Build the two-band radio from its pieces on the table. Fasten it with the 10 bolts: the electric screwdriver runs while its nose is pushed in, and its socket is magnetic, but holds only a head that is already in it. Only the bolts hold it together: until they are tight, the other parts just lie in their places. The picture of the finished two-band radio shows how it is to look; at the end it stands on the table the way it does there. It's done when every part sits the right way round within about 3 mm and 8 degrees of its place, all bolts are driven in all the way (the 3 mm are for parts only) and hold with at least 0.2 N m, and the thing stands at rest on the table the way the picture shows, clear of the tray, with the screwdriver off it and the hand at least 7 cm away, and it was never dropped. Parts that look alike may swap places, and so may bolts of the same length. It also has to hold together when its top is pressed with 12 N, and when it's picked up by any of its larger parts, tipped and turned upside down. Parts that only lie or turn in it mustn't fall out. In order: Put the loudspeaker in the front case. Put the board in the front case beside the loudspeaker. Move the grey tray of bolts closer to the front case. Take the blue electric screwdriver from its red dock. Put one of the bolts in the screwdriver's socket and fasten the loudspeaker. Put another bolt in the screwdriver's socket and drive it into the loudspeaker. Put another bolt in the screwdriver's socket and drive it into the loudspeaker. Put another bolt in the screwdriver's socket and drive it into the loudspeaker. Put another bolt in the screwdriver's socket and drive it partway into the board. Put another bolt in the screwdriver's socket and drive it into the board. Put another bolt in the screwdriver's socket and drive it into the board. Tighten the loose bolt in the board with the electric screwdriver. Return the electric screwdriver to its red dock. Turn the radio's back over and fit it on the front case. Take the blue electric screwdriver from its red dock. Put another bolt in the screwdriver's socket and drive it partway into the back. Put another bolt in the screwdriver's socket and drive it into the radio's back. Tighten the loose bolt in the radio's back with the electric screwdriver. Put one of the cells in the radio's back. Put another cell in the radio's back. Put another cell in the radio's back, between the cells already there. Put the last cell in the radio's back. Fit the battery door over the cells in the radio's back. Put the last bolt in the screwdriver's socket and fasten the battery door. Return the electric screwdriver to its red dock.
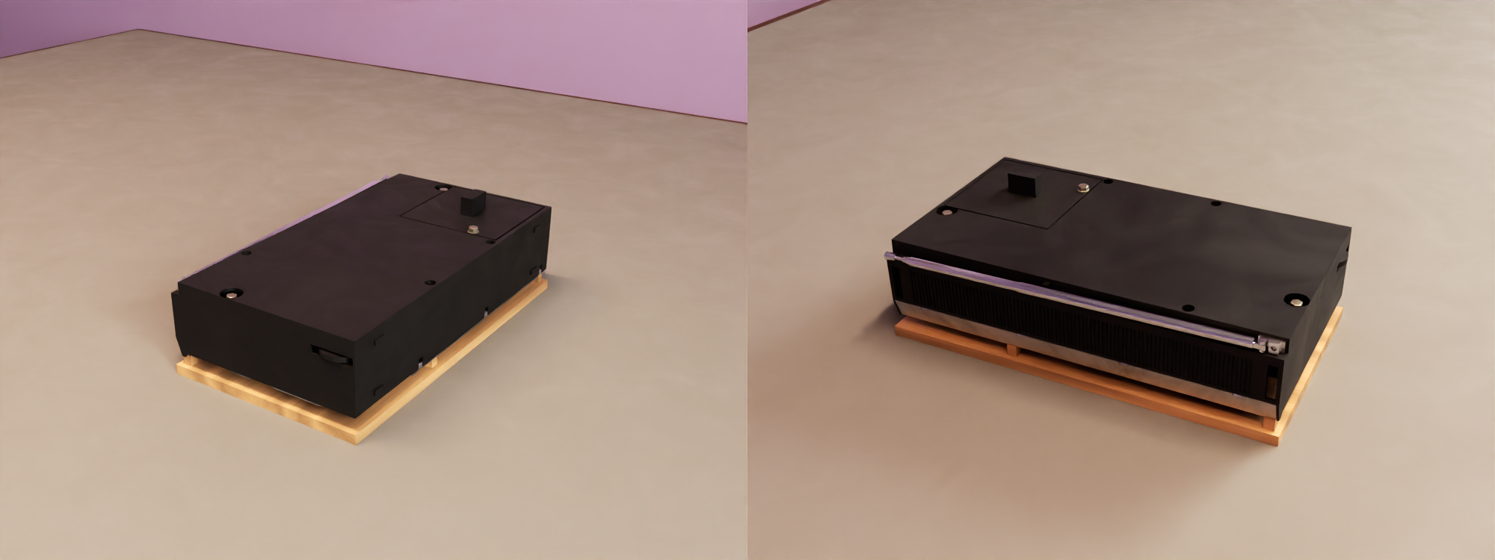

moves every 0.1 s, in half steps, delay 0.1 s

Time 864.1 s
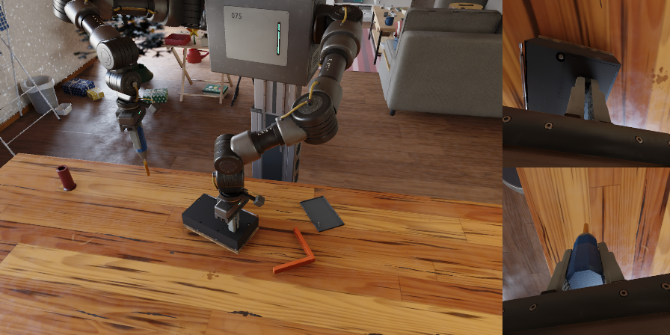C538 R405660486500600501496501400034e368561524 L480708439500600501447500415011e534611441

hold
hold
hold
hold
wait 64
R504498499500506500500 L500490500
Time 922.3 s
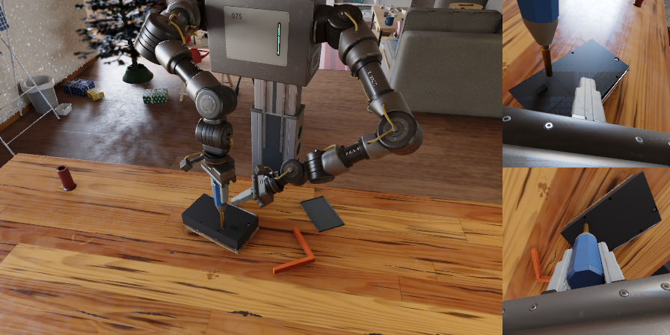C538 R472675440500600500442500581034e437576481 L479695456413550496495500600000e592627447

hold
hold
hold
hold
hold
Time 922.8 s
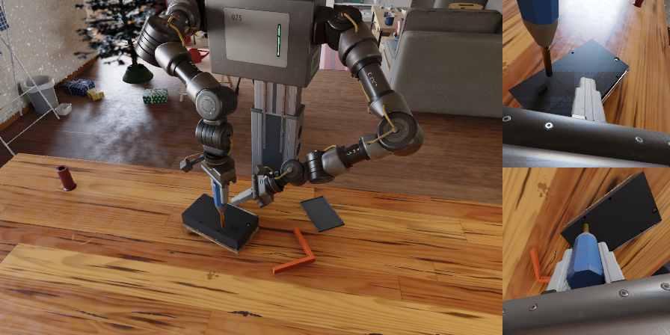C538 R472675440500600500442500581034e437577481 L479695456413550496495500600000e592627446

hold
R500508500
hold
hold
R500508500
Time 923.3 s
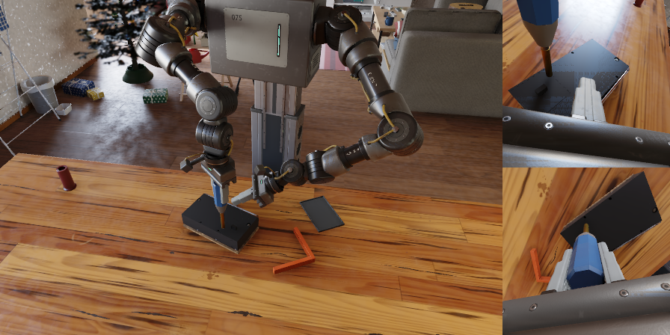C538 R472675440500600500442500581034e437577481 L479695456413550496495500600000e592627446

hold
hold
hold
R500508500
hold
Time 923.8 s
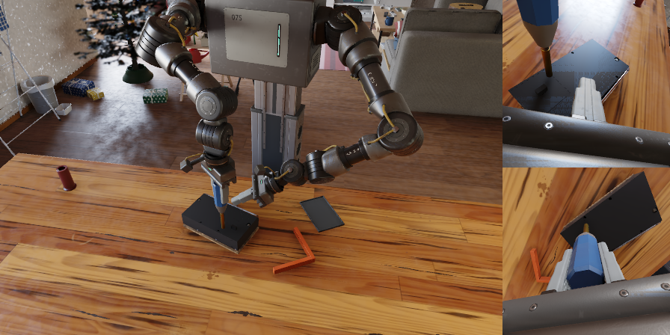C538 R472675440500600500442500581034e437577481 L479695456413550496495500600000e592627446

hold
R498508501
hold
hold
R500508500
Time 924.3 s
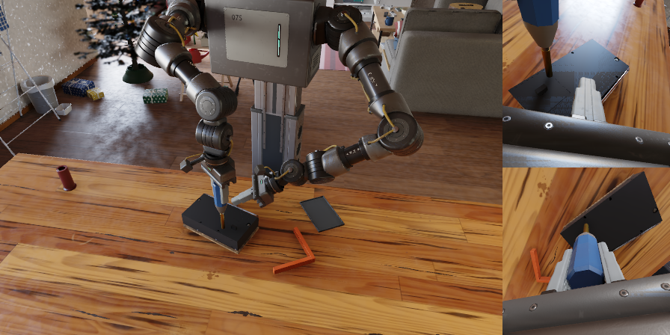C538 R472676440500600500442500581034e436577481 L479695456413550496495500600000e592627446

hold
R500508500
L492506499
R500510500 L479512498
L464518499e460512499
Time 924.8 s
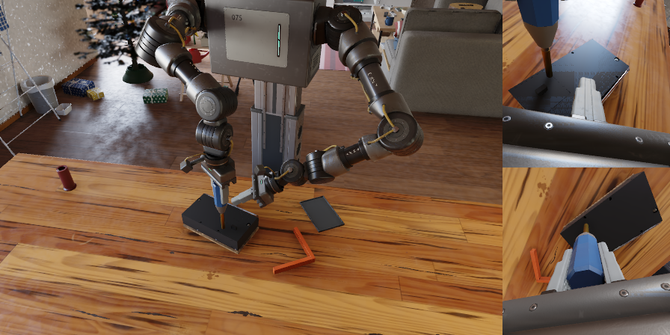C538 R472676440500600500442500581034e437578481 L479696456413550496495500600000e591627446

R497508500 L456522497
L452526498
L454528499
R500508500 L466524497
L483518497
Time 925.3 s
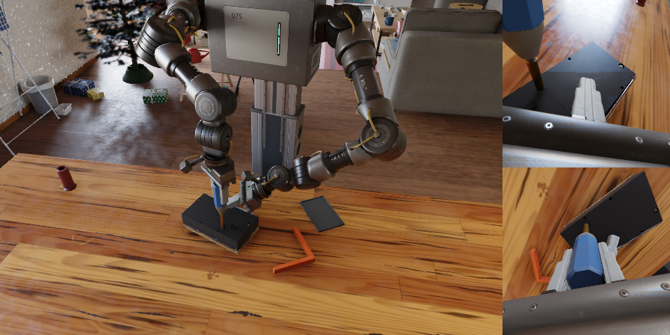C538 R472676440501600500442500581034e437577481 L468702455413550496495500600000e579633447

L493514497
L496512498
R500508500 L498512497
L499512498
L500510500
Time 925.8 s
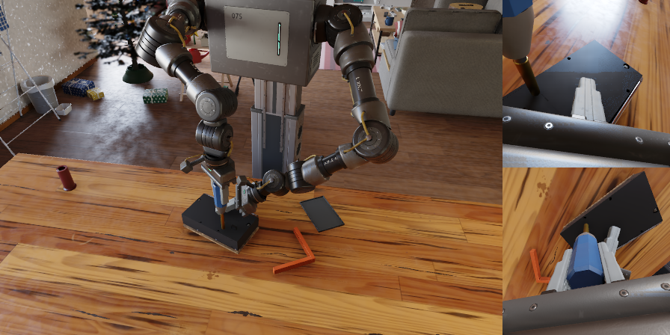C538 R472676440500600500442500581034e437578481 L466705455413550496495500600000e577635448

L500508500
L500508500
R500508500
hold
R499510498
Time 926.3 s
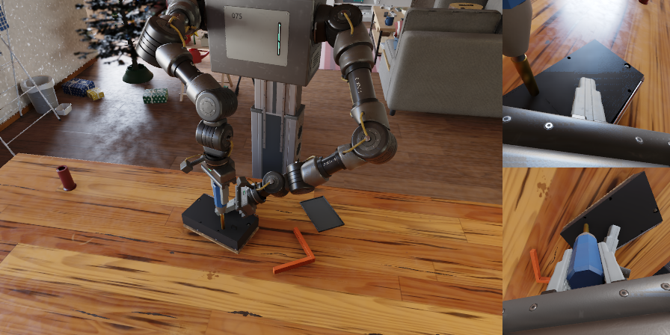C538 R472676440500600500442500581034e437578481 L466706455413549496495500600000e577635448

hold
hold
hold
hold
hold
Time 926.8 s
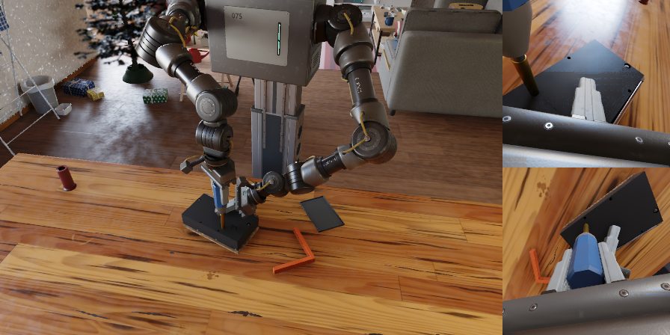C538 R472676440500600500442500581034e437578481 L466706455413549496495500600000e577635448

R500506500
R500500500
R500494500
R500486500
R500478500
R500464500 L503508500
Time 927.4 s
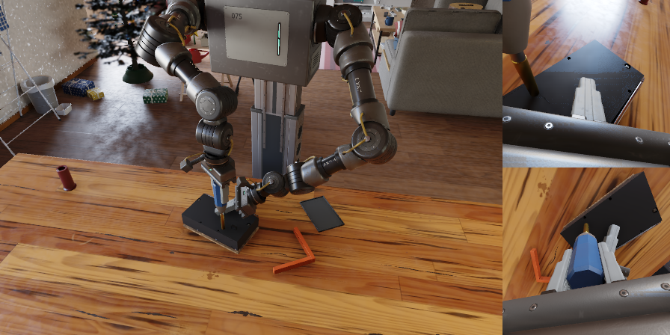C538 R472675440500600500442500581034e436577481 L466706455413549496495500600000e577635448

R500462500
R500474500
R500488500
hold
hold
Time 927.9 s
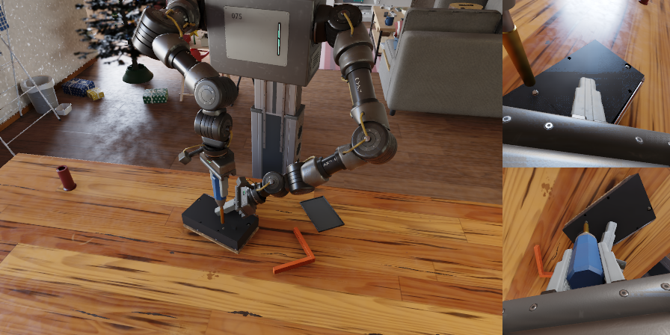C538 R472669440500600500442500581034e436572482 L466706455413549496495500600000e577635448

hold
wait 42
R499494498 L504504502
R499482498 L508496501
R492466503 L518480501
R477446512 L529452499
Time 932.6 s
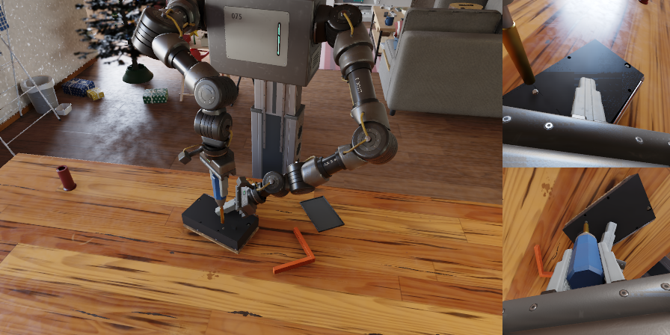C538 R472668439500600500442500581034e436572482 L466706455413550496495500600000e578635448

R452438522500502500500 L544434495500500497514
R425456532500506500500 L563438489501500494510e564438483
R403478541500512500500 L582452480502500489516
R396492544500520500500 L593474472502500476500
R394494545500526500500 L600488464501500464510
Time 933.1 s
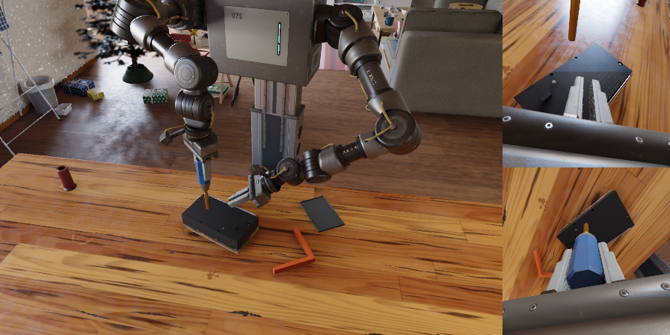C538 R456657446500600500447501585034e414563488 L482692452416555496495500600016e594619444

R397494545502530499500 L606496462503500456500e536406479
R395492546503536500500 L612496460502502452507
R395492546501538502500 L614496459502500449500
R395492546500538500500e414494558 L615496458504500448507
R396494548500538500500 L615496458504500448500
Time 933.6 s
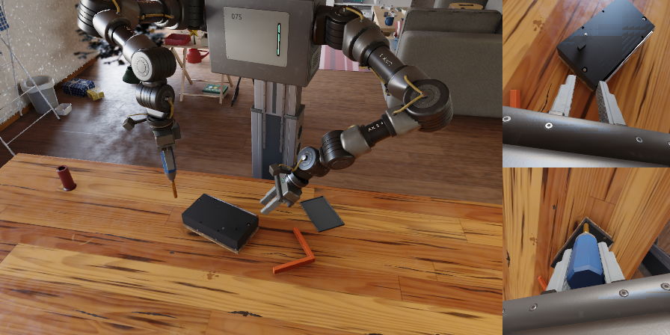C538 R433656457500600500470500595034e395562498 L506690443439579497495500600031e601601441

R397494545500538500500 L614494457502500449508
R398494547501540502500 L615492458502500449500
R397494545500540500500e433498568 L615490458502500449507e484456492
R396496548500538500500 L605490464504500450500
R394496548500538500500 L591492469504500458507
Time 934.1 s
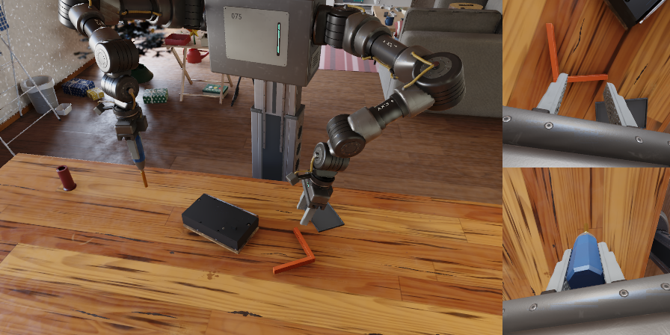C538 R407655468500600500503500600034e375562514 L534689433477597498495500600053e601586439

R394494548502538499500 L565494477502500469500
R394492545500540500500 L542496487500500480500e492498496
R399492544501540502500e462500570 L521498495
R399492544501540502500
R400490543501538502500 L502498499
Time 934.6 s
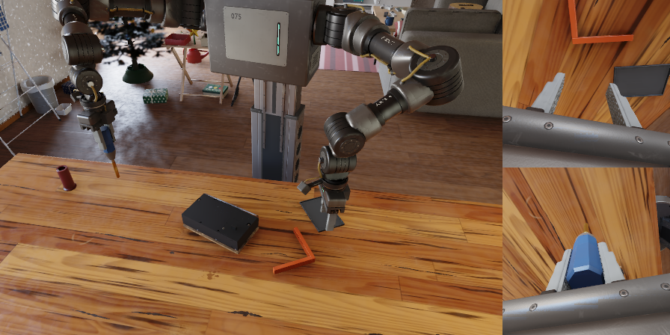C538 R381655480501600500536500593034e362564534 L549687428500600500495500600060e598583438

R399494544500538500500
R397496545500538500500e478504558
R398496547500538500500
R399494544500538503500
R399490544500536503500
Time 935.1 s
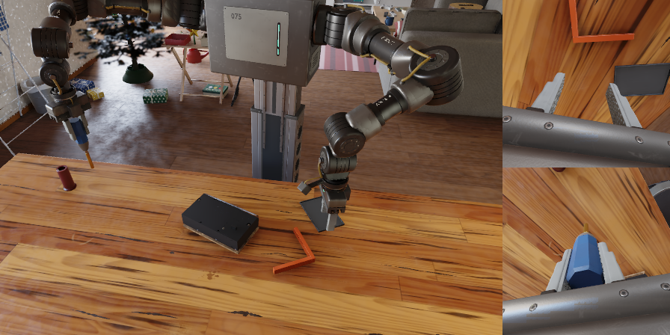C538 R355654491501600500565499576034e355565549 L549687428500600500495500600060e598583438

R399490544500530500500
R399494544500522500500
R400502543501516502500e497504510
R411512537501510502500
R437530526
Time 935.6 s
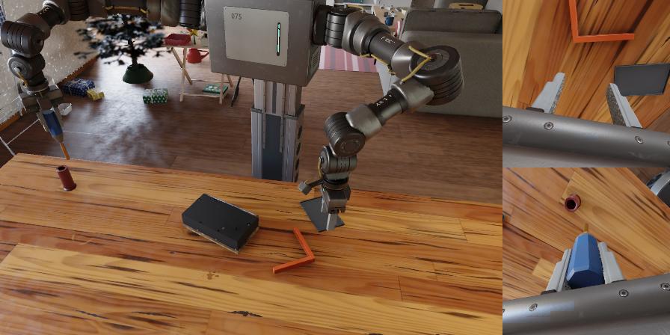C538 R330653502501600500581499558034e353568556 L549687428500600500495500600060e598583438

R463544517
R484544509
R495532504
R500516500
hold
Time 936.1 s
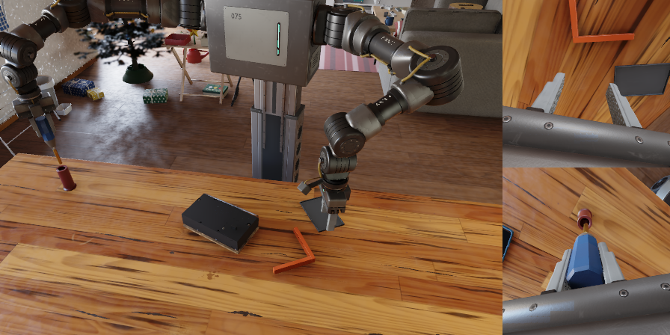C538 R320662507501600500582499557034e353573554 L549687428500600500495500600060e598583438

hold
hold
hold
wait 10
R499502498498502501500
R498510497
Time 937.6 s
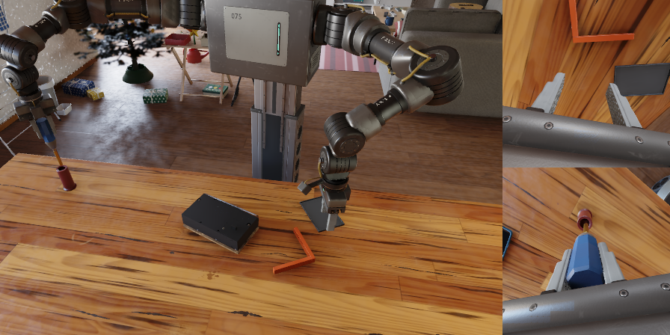C538 R320663506501600500582499557034e353573554 L549687428500600500495500600060e598583438

R500518500
R501526502
R501538502
R498548501
R498556501
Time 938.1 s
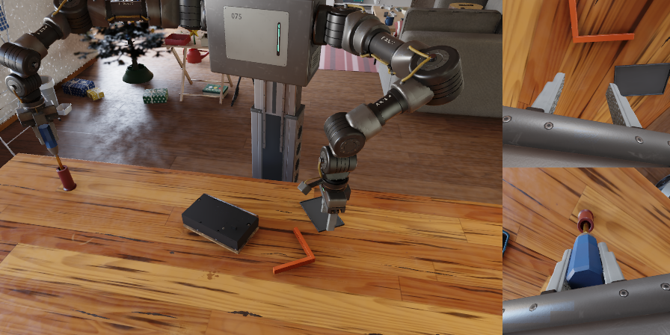C538 R320671506500600500583500556034e352577554 L549687428500600500495500600060e598583438

R498558501
R501544502
R501528502
R503516500
R503512500
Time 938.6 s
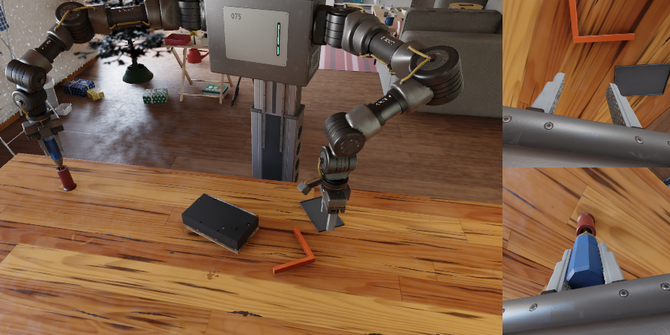C538 R320682506500600500583500556034e353584551 L549687428500600500495500600060e598583438

R502512499
R500514500
R500516500
R500514500
R502512499
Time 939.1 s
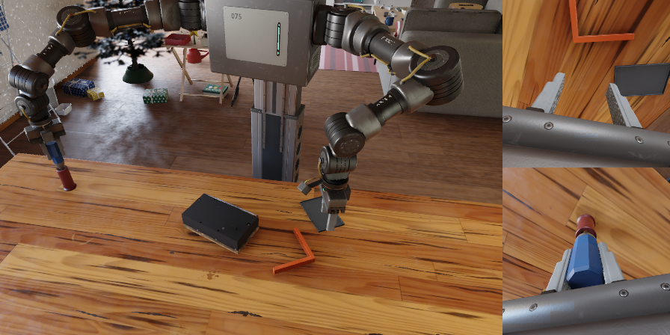C538 R320687506500600500583500556034e353587550 L549687428500600500495500600060e598583438

R500510500
hold
R500500500
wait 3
R500500500501500502522
hold
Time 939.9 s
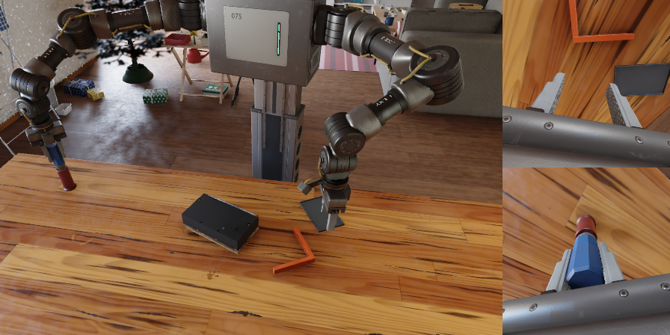C538 R320689506500600500583500556034e354588549 L549687428500600500495500600060e598583438

hold
hold
hold
hold
hold
hold
